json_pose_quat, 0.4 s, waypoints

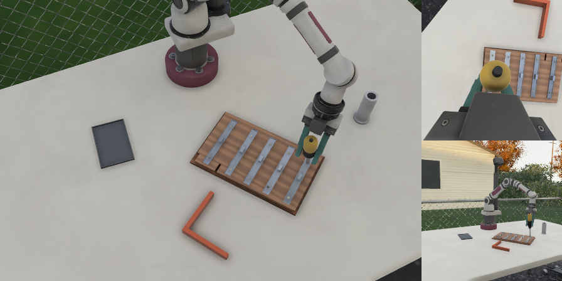R 507 97 134, 17 -25 -95, -82 -58 1, 33. Camera 942 -367 1071, -51 23 -83, 42 91 0
{"arm": {"position": [0.507, 0.097, 0.134], "rotation": [0.073, 0.877, -0.455, 0.135], "gripper": 0.033}}

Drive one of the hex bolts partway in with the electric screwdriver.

{"arm": {"position": [0.515, 0.086, 0.127], "rotation": [0.045, 0.884, -0.458, 0.084], "gripper": 0.000}}
